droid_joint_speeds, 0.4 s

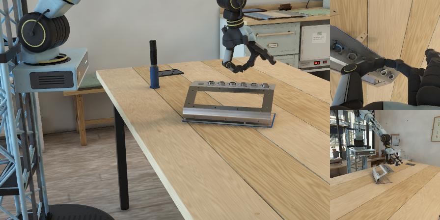R joints 21 38 33 105 -20 31 3, 767 91 156, 20 17 -96, 93 28 24, 0, tips 0 -12 158, 30 110 168, 0 9 160, -30 111 167. Torso joints 464. Camera 408 -1680 579, 3 95 -31, 100 -4 -3

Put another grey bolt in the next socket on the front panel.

[0.25, 0.15, 0.02, -0.20, 0.02, 0.11, -0.32, 1.00, 0.000, 0.000, 0.000, 0.000, 0.000, 0.000, 0.000, 0.000, 0.000, 0.000, 0.000, 0.000, 0.000]
